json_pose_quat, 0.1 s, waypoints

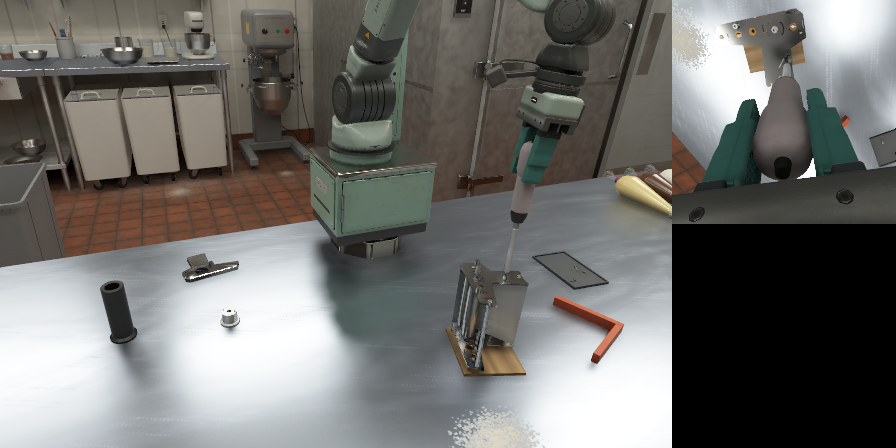R 447 59 343, -4 -12 -99, -94 33 0, 35. Camera 975 -466 579, -84 32 -44, 35 94 1
{"arm": {"position": [0.447, 0.059, 0.343], "rotation": [0.053, 0.579, -0.813, 0.038], "gripper": 0.035}}

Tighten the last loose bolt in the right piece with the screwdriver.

{"arm": {"position": [0.447, 0.059, 0.342], "rotation": [0.059, 0.575, -0.815, 0.038], "gripper": 0.000}}
